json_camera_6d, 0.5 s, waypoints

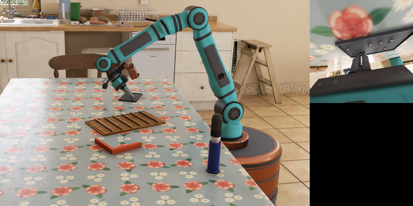R -121 -34 2161, 65 75 13, 14 -29 94, 6. Base. Camera 1395, 3 -95 -30
{"arm": {"position": [-0.121, -0.034, 2.161], "rotation": [-0.743, 0.598, 0.300, 0.145, -0.294, 0.945], "gripper": 0.006}, "base": [0.000, 0.000, 0.000]}

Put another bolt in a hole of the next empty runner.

{"arm": {"position": [-0.123, -0.056, 2.125], "rotation": [-0.845, 0.431, 0.318, 0.206, -0.285, 0.936], "gripper": 0.006}, "base": [0.000, 0.000, 0.000]}
